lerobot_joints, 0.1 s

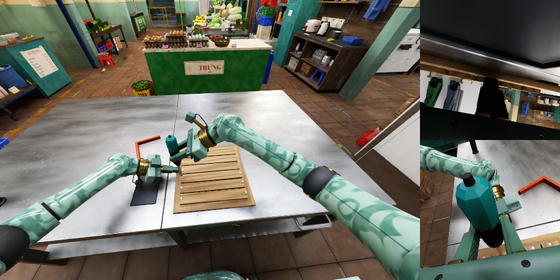R joints 59 19 -55 97 99 -68 -13, 488 84 183, 3 85 -53, 100 -4 -1, 32. L joints 47 39 -57 80 127 -55 117, 526 107 30, 15 -86 -50, 99 17 0, 0. Torso joints 284. Base. Head -6 45. Camera 169 -8 562, 70 -7 -71, -10 -100 0
{"right_j1.pos": 58.6, "right_j2.pos": 18.7, "right_j3.pos": -55.2, "right_j4.pos": 96.8, "right_j5.pos": 98.8, "right_j6.pos": -68.4, "right_j7.pos": -13.1, "right_grip.pos": 29, "left_j1.pos": 47.0, "left_j2.pos": 39.1, "left_j3.pos": -57.4, "left_j4.pos": 80.4, "left_j5.pos": 127.2, "left_j6.pos": -54.8, "left_j7.pos": 117.1, "left_grip.pos": 0, "t1.pos": 284.1, "forward.pos": 0.0, "left.pos": 0.0, "turn_left.pos": 0.0, "pan.pos": -5.7, "tilt.pos": 45.0}

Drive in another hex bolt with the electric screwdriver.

{"right_j1.pos": 58.1, "right_j2.pos": 18.7, "right_j3.pos": -55.2, "right_j4.pos": 96.7, "right_j5.pos": 98.6, "right_j6.pos": -68.0, "right_j7.pos": -13.8, "right_grip.pos": 20, "left_j1.pos": 47.0, "left_j2.pos": 39.0, "left_j3.pos": -57.6, "left_j4.pos": 80.2, "left_j5.pos": 126.8, "left_j6.pos": -54.8, "left_j7.pos": 117.2, "left_grip.pos": 0, "t1.pos": 284.0, "forward.pos": 0.0, "left.pos": -0.1, "turn_left.pos": 0.0, "pan.pos": -5.7, "tilt.pos": 45.0}
